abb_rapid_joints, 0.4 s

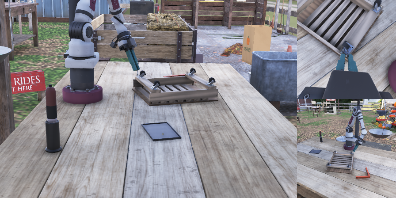R joints -62 22 133 -58 49 128, 224 168 104, 36 -34 -87, -67 -75 1, 8. Camera 271 -1607 475, 1 96 -28, 100 0 2
MoveAbsJ [-61.8,21.9,133.2,-58.2,49.3,128.4], vmax, fine, tool0;
g_MoveTo 8.3;

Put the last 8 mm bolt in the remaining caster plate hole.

MoveAbsJ [-51.6,21.3,125.0,-52.4,56.8,96.1], vmax, fine, tool0;
g_MoveTo 13.3;
